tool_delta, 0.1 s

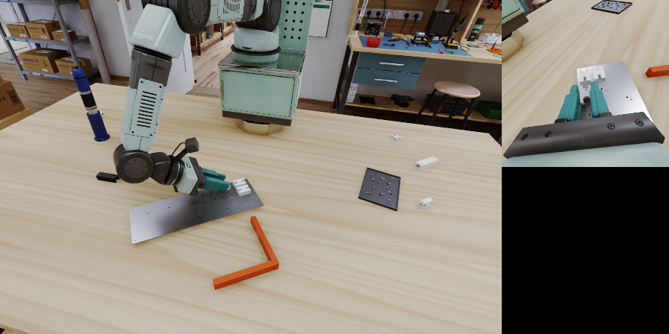R -62 455 518, 78 53 34, 40 0 -92, 22. Camera 1247, 2 61 79, 100 -3 0

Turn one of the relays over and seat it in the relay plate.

R496500503500500500488
